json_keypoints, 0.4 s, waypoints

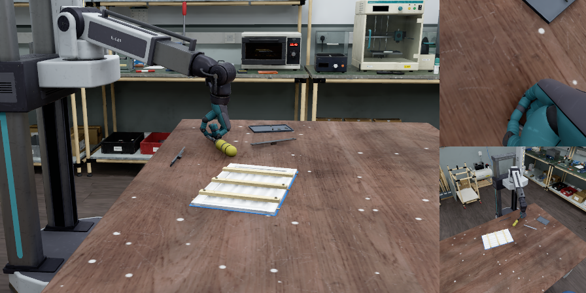R 518 -205 772, -66 -13 -74, 66 38 -65, 0, tips 18 43 103, 20 54 102, 7 33 71, -8 29 65, -17 31 58. Base. Camera 702 -1774 1165, -8 96 -26, 100 8 0
{"arm": {"points": [597.7, -190.0, 860.6, 511.8, -209.3, 778.4, 525.0, -201.6, 765.4], "thumb": [18.5, 43.4, 102.6], "index": [20.0, 54.2, 102.4], "middle": [7.0, 32.6, 71.3], "ring": [-7.8, 29.0, 64.7], "little": [-17.0, 31.0, 57.6]}, "base": [0.0, 0.0, 0.000]}

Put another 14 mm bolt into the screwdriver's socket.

{"arm": {"points": [598.6, -191.7, 862.0, 512.7, -211.0, 779.8, 526.0, -203.2, 766.6], "thumb": [19.2, 48.3, 99.5], "index": [20.5, 50.4, 100.3], "middle": [7.0, 32.6, 70.1], "ring": [-8.6, 29.4, 63.1], "little": [-16.1, 31.1, 57.9]}, "base": [0.1, 0.2, 0.000]}
